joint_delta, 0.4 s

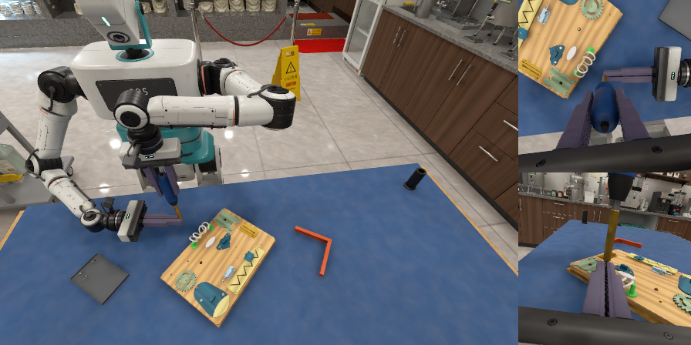R joints 14 35 -49 99 -54 41 -97, 359 48 84, 7 99 -9, 100 -7 0, 2. L joints 100 25 -84 112 -78 96 90, 362 57 248, 0 0 -100, 2 -100 0, 32. Torso joints 354. Base. Camera 801 238 768, -67 12 -73, 15 99 2

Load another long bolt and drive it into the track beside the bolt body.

R498498503501505503495498 L496502497504496496500490 B500500500
